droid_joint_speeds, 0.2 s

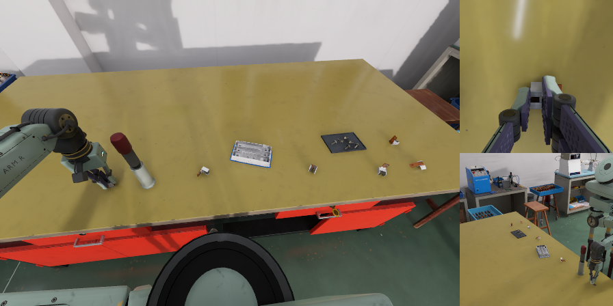R joints -96 104 97 103 -102 -81 -17, 584 356 36, 0 1 -100, -21 98 1, 12. Torso joints 590. Base. Camera 232 -8 554, 63 -7 -77, -11 -99 0

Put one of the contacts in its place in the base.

[0.00, 0.06, 0.00, 0.00, -0.06, 0.01, 0.01, 1.00, 0.009, 0.000, 0.000, 0.00]
